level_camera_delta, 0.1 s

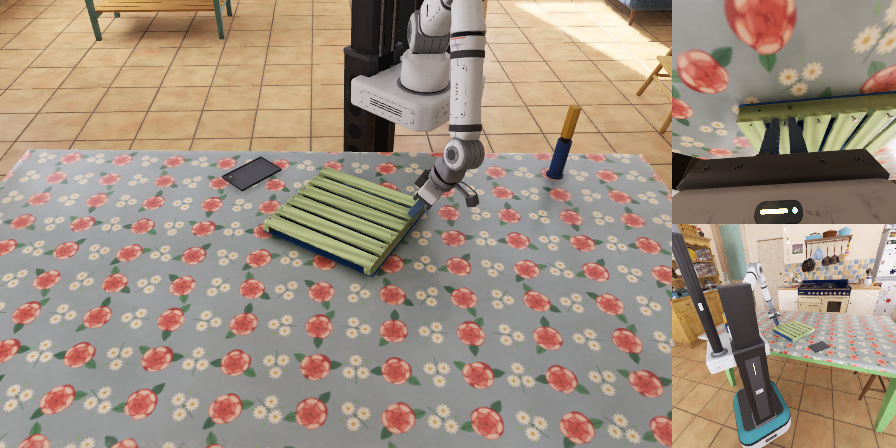R 198 860 1090, -38 89 23, -53 -1 -85, 12. Base. Camera 1672, 0 64 77, 100 0 0

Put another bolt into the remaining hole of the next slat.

R500496500500500500509 B500500500
